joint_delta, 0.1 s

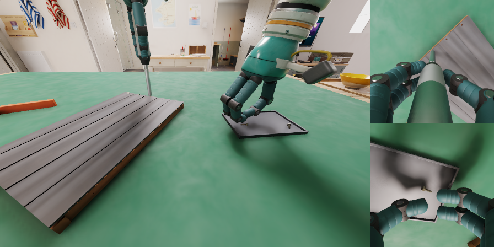R joints 102 69 -82 127 82 -68 -34, 418 -126 19, 5 16 -99, -43 89 13, 10, tips 0 -14 129, 12 13 130, -12 13 131. L joints 110 50 -63 89 -90 100 -97, 551 103 139, 1 1 -100, -94 -34 -1, 18, tips 0 20 145, 12 -16 147, -12 -15 145. Torso joints 374. Base. Camera 183 -1 157, 84 -1 -54, -1 -100 0

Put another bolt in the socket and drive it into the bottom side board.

R500500500499500500499501t500500500i500499500m500499500 L496499498500497496499485t500473487i500522490m500522490 B500500500
